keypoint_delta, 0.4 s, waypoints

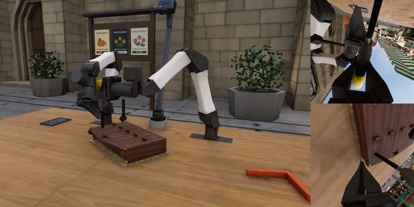R -269 269 1040, 16 88 -45, 59 -45 -67, 2. L -241 161 977, -84 -1 54, -54 1 -84, 29. Camera 368, 0 19 98, 100 -1 0

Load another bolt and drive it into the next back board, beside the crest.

R500500500503498497497503503 L502498502500499499494499492
